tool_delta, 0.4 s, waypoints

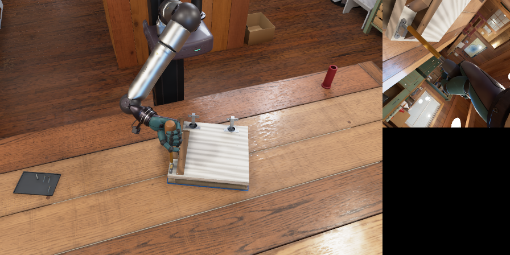R -43 872 696, 30 7 -95, 92 24 31, 0, tips 35 63 103, 20 37 69, 5 34 71, -8 28 70, -20 27 69. Base. Camera 1087, 1 74 68, 100 -1 0

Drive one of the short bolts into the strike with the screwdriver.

R504501500500501500500t499502499i500508488m499508485r497514479l497513477 B501500500
